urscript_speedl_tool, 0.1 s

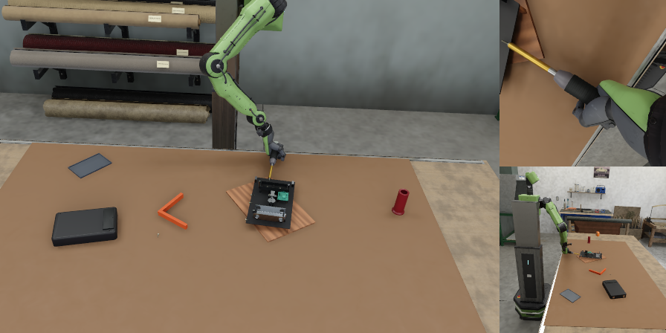R 218 1156 1626, 93 32 -19, -30 94 15, 0, tips 35 64 103, 20 38 68, 5 37 67, -10 35 62. Base. Camera 1953, 3 60 80, 100 -4 0

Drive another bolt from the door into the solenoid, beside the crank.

speedl(in_tool([0.000, 0.000, 0.000, 0.00, 0.00, 0.00]), a=5)
rq_move(255)
set_thumb([0.000, 0.000, 0.000])
set_index([0.000, 0.000, 0.000])
set_middle([0.000, 0.000, 0.000])
set_ring([0.000, 0.000, 0.000])
set_base([0.000, 0.000, 0.00])
